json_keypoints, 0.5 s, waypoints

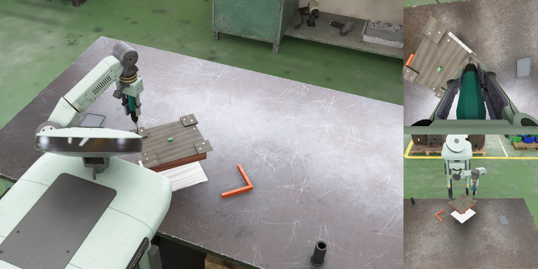R 640 199 327, 1 0 -100, 10 99 0, 27. Base. Camera -470 -560 1448, 67 29 -69, 39 -92 -1
{"arm": {"points": [639.3, 199.3, 446.6, 638.1, 175.7, 326.6, 642.8, 222.2, 326.5]}, "base": [0.0, 0.0, 0.000]}

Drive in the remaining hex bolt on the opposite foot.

{"arm": {"points": [639.3, 199.1, 445.1, 639.2, 188.7, 325.1, 641.2, 208.9, 325.1]}}
